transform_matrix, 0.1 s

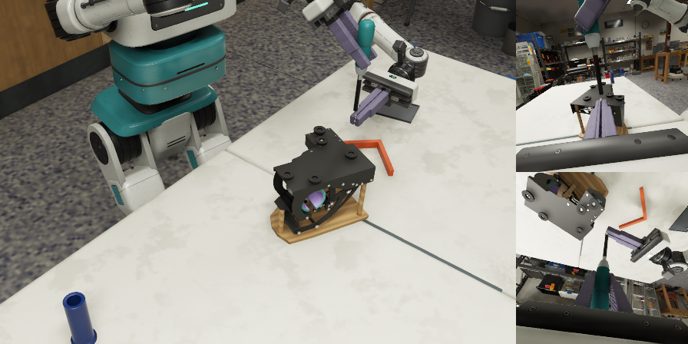R 516 200 340, 65 26 -71, -37 93 0, 29. L 508 207 179, 17 -97 -16, -99 -17 0, 2. Base. Camera 1258 -737 971, -59 51 -63, 64 77 2
right matrix: -0.661 -0.373 0.651 0.516 -0.262 0.928 0.265 0.200 -0.703 0.004 -0.711 0.340; gripper: 0.029
left matrix: 0.031 -0.986 0.167 0.508 -0.154 -0.170 -0.973 0.207 0.988 0.004 -0.157 0.179; gripper: 0.002
base: 0.000 0.000 0.000

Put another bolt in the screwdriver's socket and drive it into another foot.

right matrix: -0.659 -0.372 0.654 0.515 -0.262 0.928 0.264 0.200 -0.705 0.003 -0.709 0.342; gripper: 0.000
left matrix: 0.031 -0.986 0.166 0.507 -0.156 -0.169 -0.973 0.207 0.987 0.004 -0.159 0.179; gripper: 0.000
